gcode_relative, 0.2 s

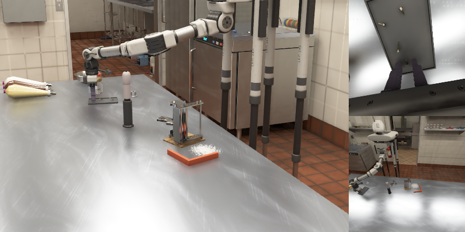R 841 -205 20, 0 0 -100, 21 98 0, 22. Base. Camera 1283 2102 648, -34 -89 -30, -93 36 -1

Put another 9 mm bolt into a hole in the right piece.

G91 G1 X2.9 Y-1.3 Z10.8 A0.0 B0.0 C0.0 S27.7
